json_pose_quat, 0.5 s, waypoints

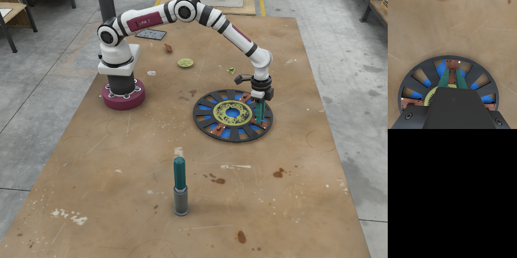R 545 -111 792, 12 -6 -99, -44 -90 0, 17. Camera 385 -996 1563, -7 72 -69, 100 10 0
{"arm": {"position": [0.545, -0.111, 0.792], "rotation": [0.018, 0.972, -0.226, 0.067], "gripper": 0.017}}

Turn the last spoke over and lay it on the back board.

{"arm": {"position": [0.500, -0.053, 0.819], "rotation": [0.026, 0.982, -0.182, 0.039], "gripper": 0.028}}
